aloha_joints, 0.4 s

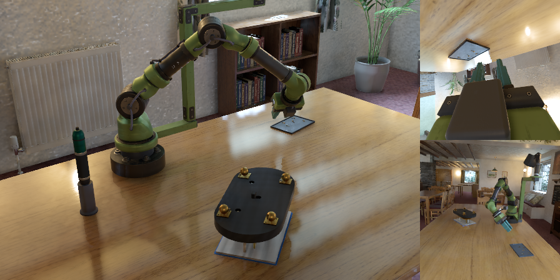R joints -51 45 10 84 22 77 38, 121 485 94, -65 30 -70, -42 -91 0, 30. Camera 1268 -612 718, -74 52 -42, 58 81 -2
[-0.888, 0.781, 0.180, 1.474, 0.376, 1.348, 0.672, 0.32]

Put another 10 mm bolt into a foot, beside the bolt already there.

[-0.963, 1.115, 0.352, 1.055, 0.196, 1.486, 0.707, 0.32]
